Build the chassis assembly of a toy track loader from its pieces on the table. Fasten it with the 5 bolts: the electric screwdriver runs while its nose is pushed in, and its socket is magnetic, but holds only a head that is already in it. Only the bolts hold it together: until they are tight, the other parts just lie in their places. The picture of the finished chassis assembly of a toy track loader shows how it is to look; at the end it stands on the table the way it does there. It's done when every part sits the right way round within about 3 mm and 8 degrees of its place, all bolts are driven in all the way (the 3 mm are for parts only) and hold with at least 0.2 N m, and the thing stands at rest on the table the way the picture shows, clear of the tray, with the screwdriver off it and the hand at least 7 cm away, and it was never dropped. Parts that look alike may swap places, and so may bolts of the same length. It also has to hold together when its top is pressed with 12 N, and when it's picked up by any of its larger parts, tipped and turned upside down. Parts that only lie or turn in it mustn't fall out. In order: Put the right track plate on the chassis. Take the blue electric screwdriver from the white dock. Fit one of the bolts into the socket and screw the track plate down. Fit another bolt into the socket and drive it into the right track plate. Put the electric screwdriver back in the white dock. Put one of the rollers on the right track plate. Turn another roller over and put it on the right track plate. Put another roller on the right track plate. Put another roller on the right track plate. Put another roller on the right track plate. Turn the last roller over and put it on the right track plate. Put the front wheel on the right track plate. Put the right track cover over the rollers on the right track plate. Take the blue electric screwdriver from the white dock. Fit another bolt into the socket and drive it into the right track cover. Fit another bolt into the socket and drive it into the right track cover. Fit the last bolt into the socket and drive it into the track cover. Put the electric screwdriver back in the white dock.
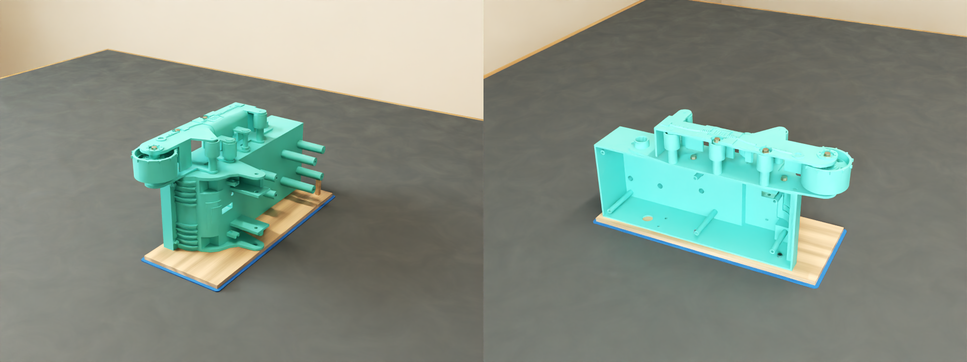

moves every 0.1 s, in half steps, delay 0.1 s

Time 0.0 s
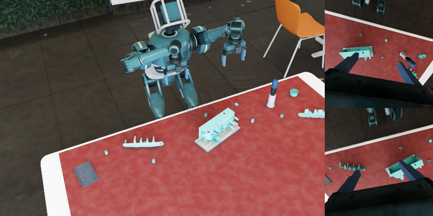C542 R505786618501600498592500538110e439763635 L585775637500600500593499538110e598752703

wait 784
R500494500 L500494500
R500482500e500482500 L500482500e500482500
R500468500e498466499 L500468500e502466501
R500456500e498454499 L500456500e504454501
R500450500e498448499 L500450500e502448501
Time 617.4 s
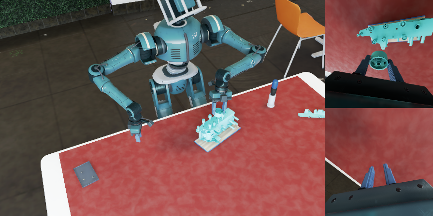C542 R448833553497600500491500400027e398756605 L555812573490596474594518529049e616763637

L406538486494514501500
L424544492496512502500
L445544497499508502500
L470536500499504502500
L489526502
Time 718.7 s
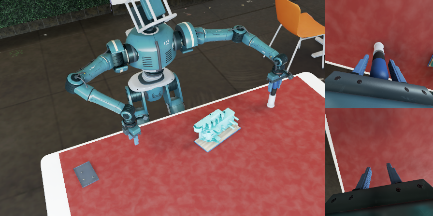C542 R442833550498600498564500423044e378745573 L652834643498600501412499452056e601762694

L500500500
L500500500500500500460
L500500500500500500460
L500500500500500500460
L500500500500500500460
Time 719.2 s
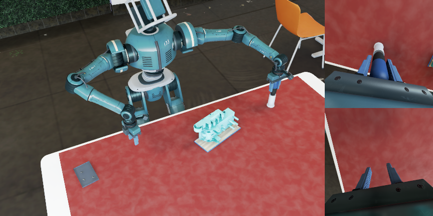C542 R442833550498600498564500423044e378745573 L652834643498600501412499452035e601762694

L500500500500500500490
L498500499500500500490
L498500499500500500490
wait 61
E495500
E476497
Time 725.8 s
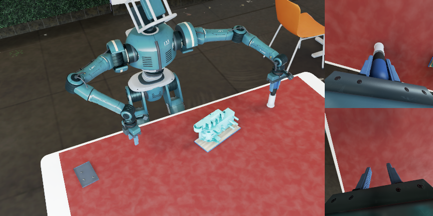C542 R442833550498600498564500423044e378745573 L652834643499600501412500452035e601762694

E446492
E420487
E411485
E424488
hold
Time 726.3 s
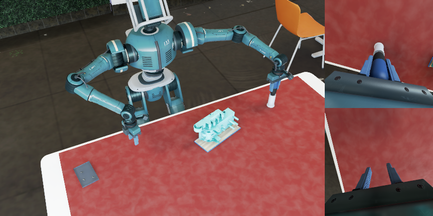C542 R442833550498600498564500423044e378745573 L652834643499600501412500452035e601762694

L498500499499500502500
hold
hold
hold
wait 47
R493502496 L498492500
